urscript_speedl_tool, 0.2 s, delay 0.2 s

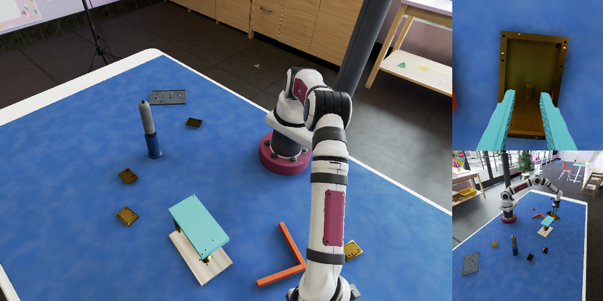R 153 684 138, 1 100 -1, 22 -1 -98, 32. Camera 724, 2 73 69, 100 -2 0

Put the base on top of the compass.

speedl(in_tool([-0.001, 0.011, 0.022, 0.00, 0.00, 0.05]), a=5)
rq_move(179)
